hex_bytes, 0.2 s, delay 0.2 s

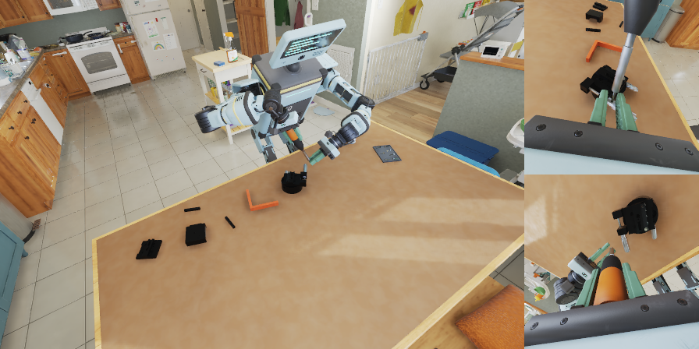R 82 587 950, 41 90 11, -88 37 28, 36. L 157 729 969, -82 53 -21, -25 0 97, 15. Base. Camera 1617, -7 63 77, 99 11 0

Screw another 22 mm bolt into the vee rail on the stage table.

8048067FE7F880C7FBC367FD7FF750800800800DD8800800800
